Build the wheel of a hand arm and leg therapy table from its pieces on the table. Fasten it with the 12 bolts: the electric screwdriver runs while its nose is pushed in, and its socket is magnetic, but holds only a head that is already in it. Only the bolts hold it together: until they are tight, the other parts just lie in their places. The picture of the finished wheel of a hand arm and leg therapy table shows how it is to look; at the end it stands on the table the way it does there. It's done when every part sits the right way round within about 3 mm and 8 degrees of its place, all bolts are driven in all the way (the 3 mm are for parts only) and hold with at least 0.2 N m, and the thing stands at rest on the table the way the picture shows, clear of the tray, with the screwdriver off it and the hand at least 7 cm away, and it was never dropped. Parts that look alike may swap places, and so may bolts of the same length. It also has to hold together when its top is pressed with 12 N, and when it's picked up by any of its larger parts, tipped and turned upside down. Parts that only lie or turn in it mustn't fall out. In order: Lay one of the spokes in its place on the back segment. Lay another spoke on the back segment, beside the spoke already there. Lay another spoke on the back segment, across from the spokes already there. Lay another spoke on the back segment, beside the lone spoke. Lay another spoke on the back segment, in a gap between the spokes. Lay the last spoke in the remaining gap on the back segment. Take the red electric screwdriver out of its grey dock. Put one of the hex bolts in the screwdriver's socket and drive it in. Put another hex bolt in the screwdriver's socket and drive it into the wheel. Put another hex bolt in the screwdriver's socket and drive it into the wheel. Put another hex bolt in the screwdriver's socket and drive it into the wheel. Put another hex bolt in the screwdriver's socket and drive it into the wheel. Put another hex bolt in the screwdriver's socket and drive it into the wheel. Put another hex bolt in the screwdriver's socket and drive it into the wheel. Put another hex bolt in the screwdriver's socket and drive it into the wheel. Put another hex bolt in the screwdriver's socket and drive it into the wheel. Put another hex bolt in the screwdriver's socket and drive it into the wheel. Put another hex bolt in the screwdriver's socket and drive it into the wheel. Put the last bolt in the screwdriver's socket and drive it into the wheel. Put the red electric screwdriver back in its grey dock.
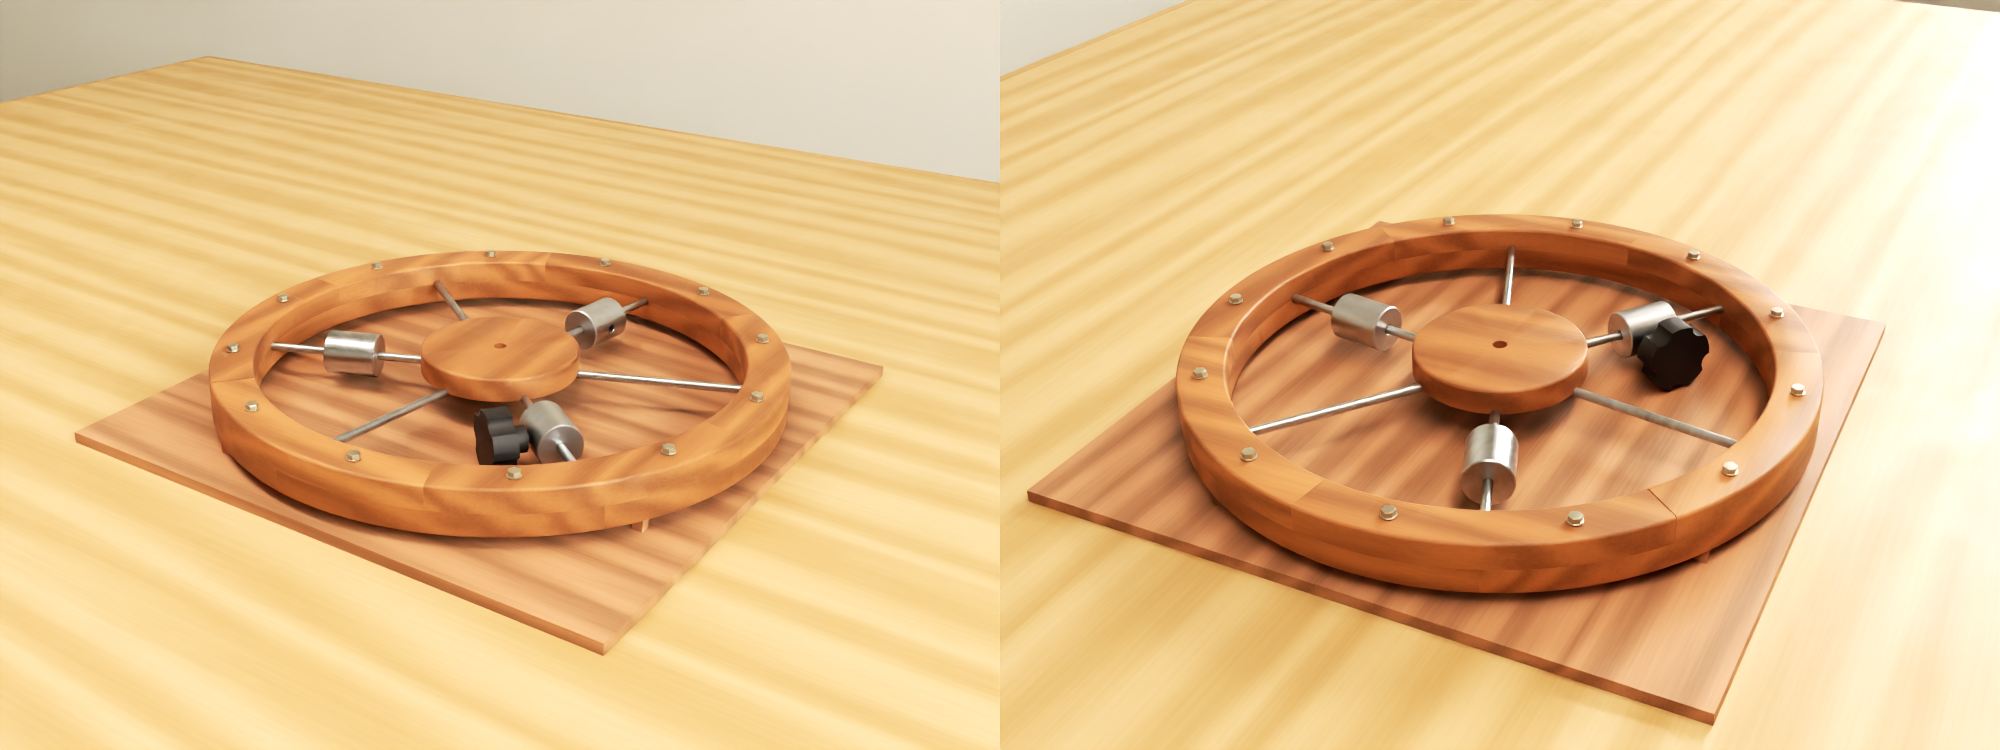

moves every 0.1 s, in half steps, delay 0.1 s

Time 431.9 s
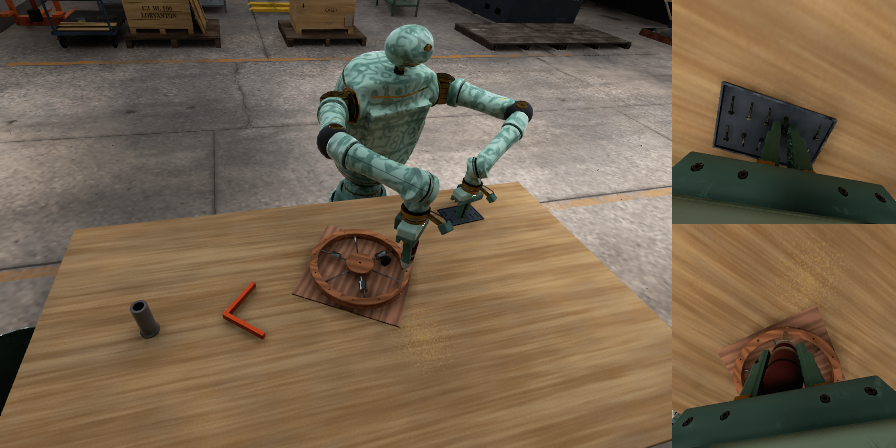C541 R563676421508600495449500414035e510625478 L634718516500600500410500456009e678636566

R502504505498500501500
R498504505497500497500
R495504504
R495506502500500496500
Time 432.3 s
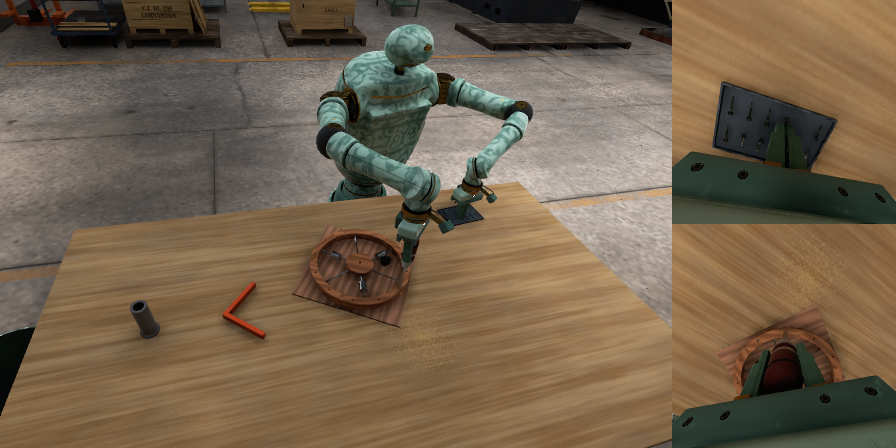C541 R563676422508599493449498414035e509624478 L634718516500600500410500456002e678636566

R496506500502500495500
R498506495505500496500
R499506494506500499500
R503506497503500503500
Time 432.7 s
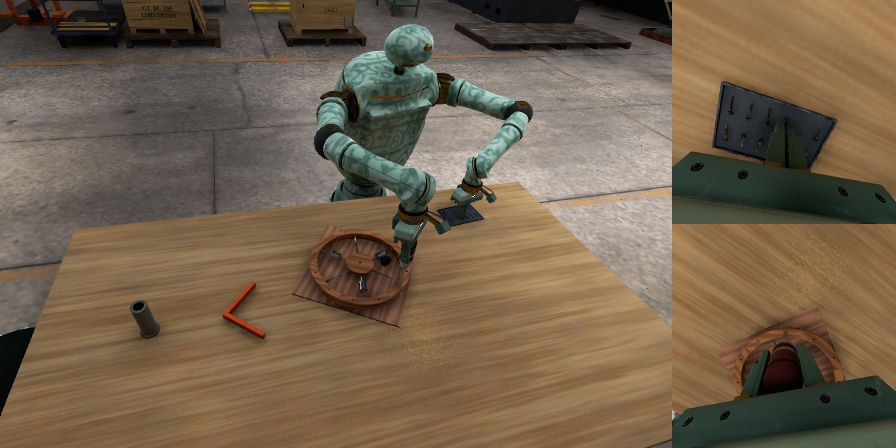C541 R562676421511599496449502414035e509625478 L634718516500600500410500456002e678636566

R504506498502500504500
R504506500502500504500
R503508503499500503500
R502508504496500502500
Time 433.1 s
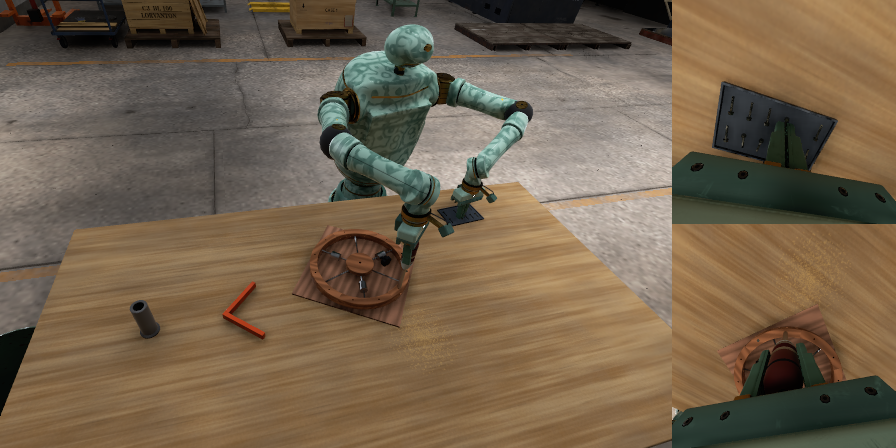C541 R563676421508600496449500414035e511625478 L634718516500600500410500456002e678636566

R496506502497500499500
R494506501499500498500
R496506500499500498500
hold
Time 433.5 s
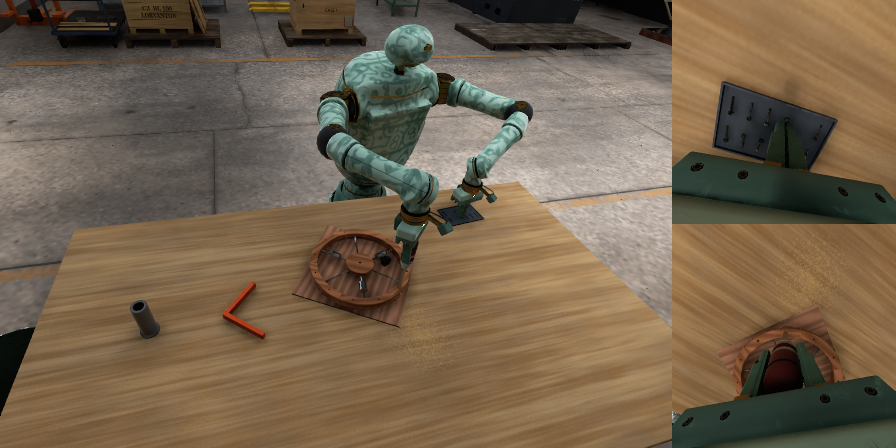C541 R563676421510599495449500414035e509625478 L634718516500600500410500456002e678636566

hold
R500506500
hold
hold
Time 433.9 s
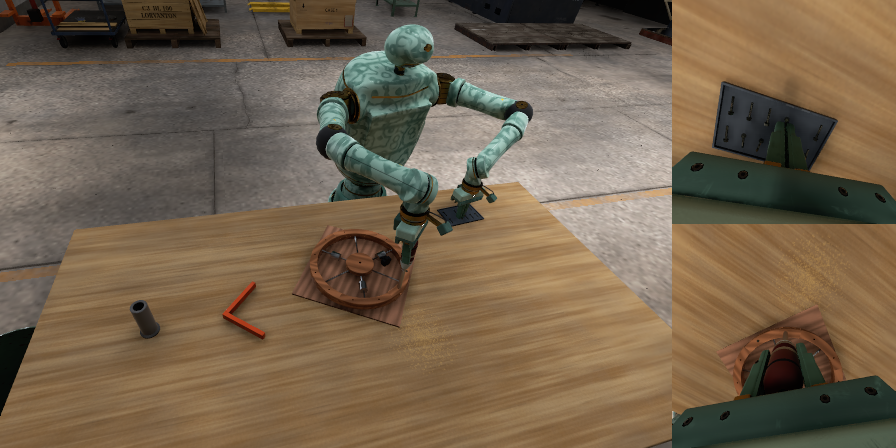C541 R563676421509599495449500414034e509625478 L634718516500600500410500456002e678636566

hold
L502494499
L502488499
R500506500 L494480496495506504500
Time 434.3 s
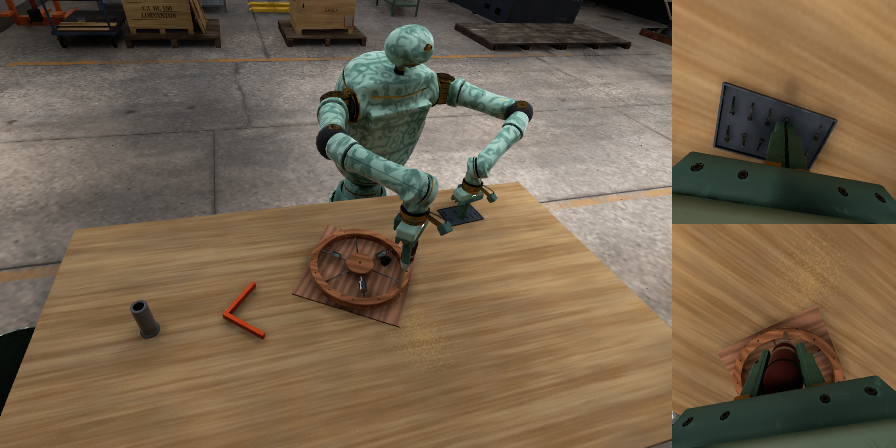C541 R563676421509599495449500414035e509625478 L635717516500600500410500456002e678635566

L485474491491512509500
L475476483487520515500
L464480475481528522500
R500506500 L455482470473534528500
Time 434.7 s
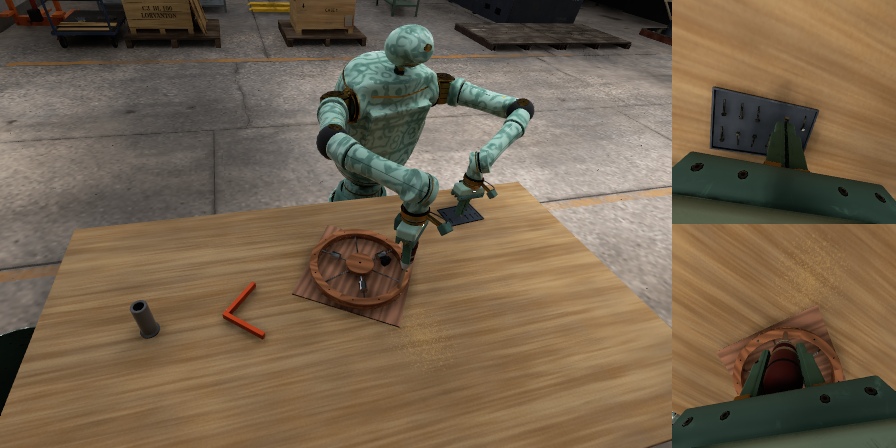C541 R563676421509599495449500414035e509625478 L629712512489599491405487470002e680636569

L450484468469538529500e515526519
L450488468467538528500
L451490465462538528500
L452490467460536527500
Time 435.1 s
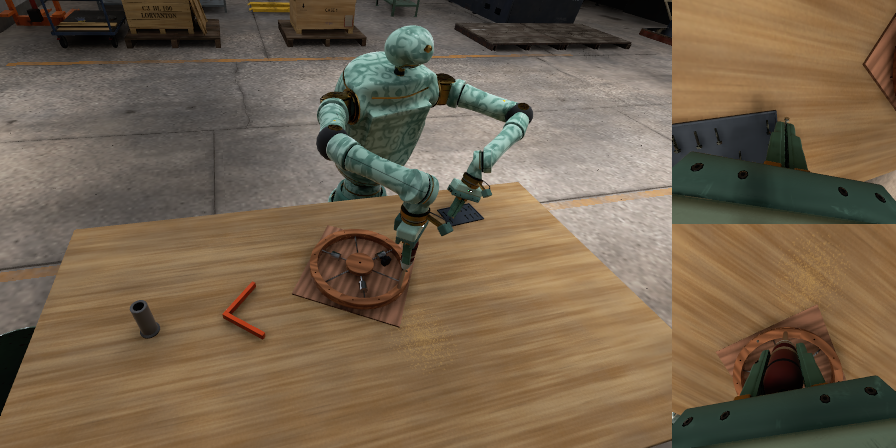C541 R563676421509599495449500414035e509625478 L620710506468592477406467499002e683640572

L452490467458536524500
L455490468457532522500
L453488469454530521500
L454484471452528520500
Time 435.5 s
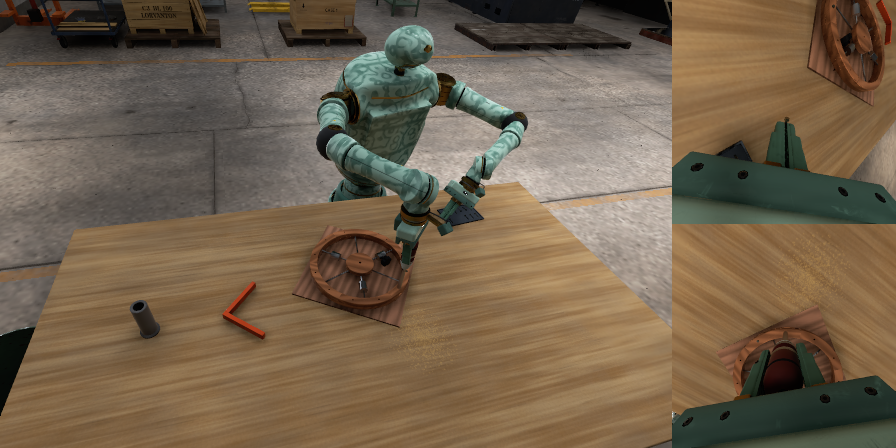C541 R563676421509599495449500414035e509625478 L610707498445574462417457535002e683650575

L454482471449526519500
L453482469447524518500
R499504498 L455484470447520518500
L454484472446518516500
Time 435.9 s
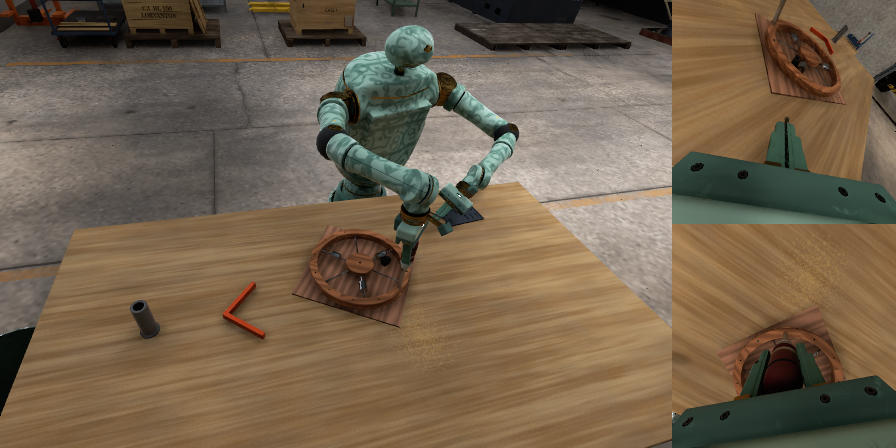C541 R563676421509599495449500414035e509625478 L600703492429550451432467565002e681663577

R500506500 L451484474445514514500
L455484474447512513500
L462484475453510513500
L471488480463506510500
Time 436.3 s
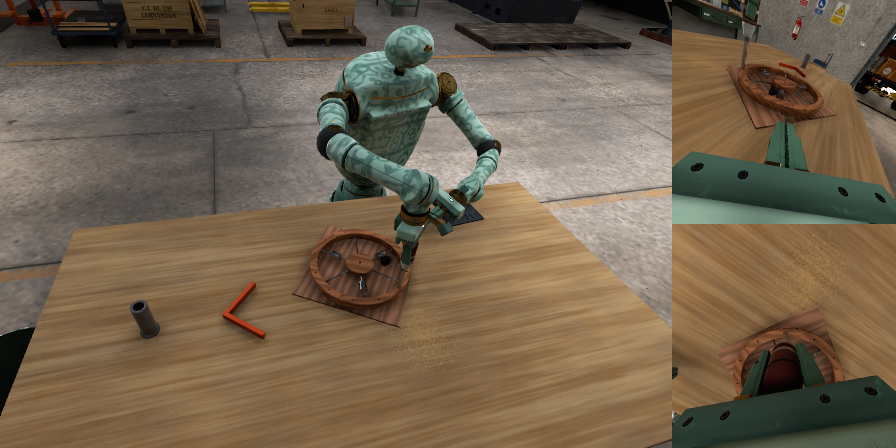C541 R563676421509599495449500414035e509625478 L590699485418518445443492582002e667685580

L481494487475502507500
R500506500 L491498495486502504500
hold
hold
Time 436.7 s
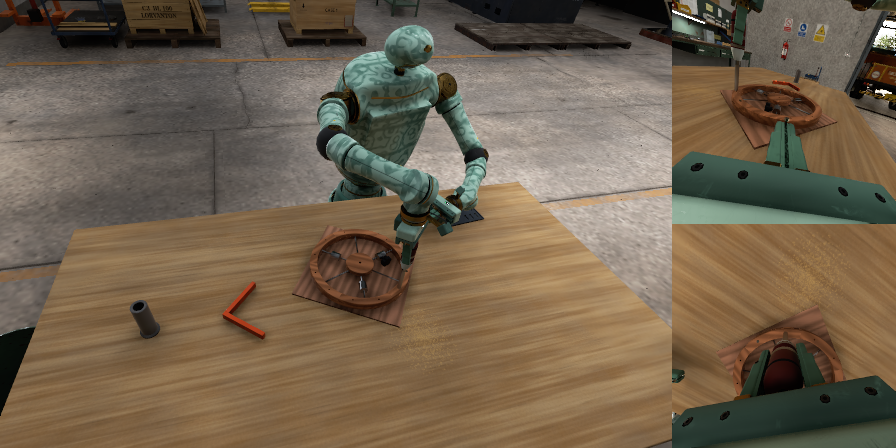C541 R563677421509599495449500414035e509625478 L587699484417509445445500583002e661691580

R499506503
hold
hold
R500506500
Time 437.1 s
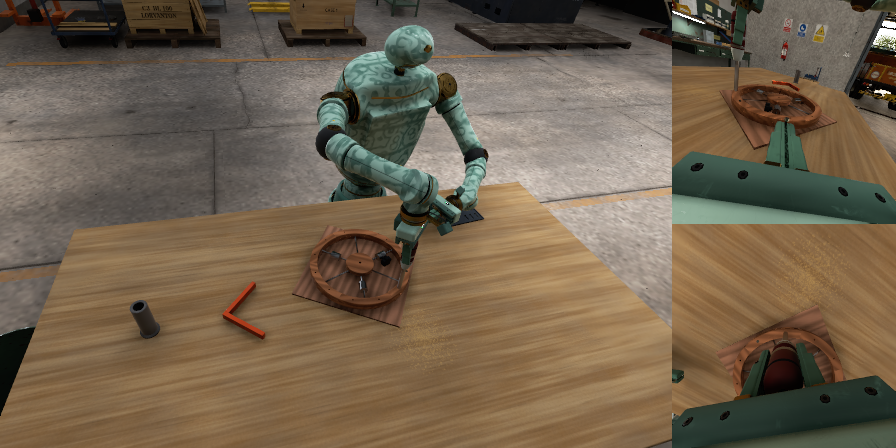C541 R563677421509599494449500414035e509626478 L587699484417509445445500583002e661691580

hold
hold
R498506501
hold
